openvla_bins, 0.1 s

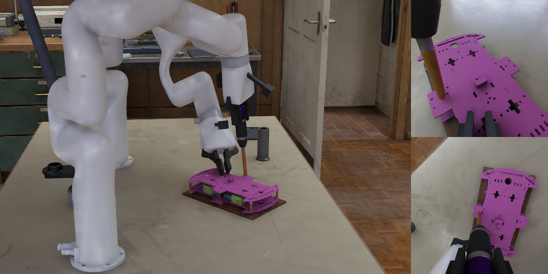R 96 -63 1721, 11 90 42, -51 41 -75, 31. L 54 83 1828, 23 83 -51, -96 9 -27, 12. Camera 709, 0 -95 -30

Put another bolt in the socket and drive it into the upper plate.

128 128 128 128 128 128 55 128 128 128 128 128 128 34
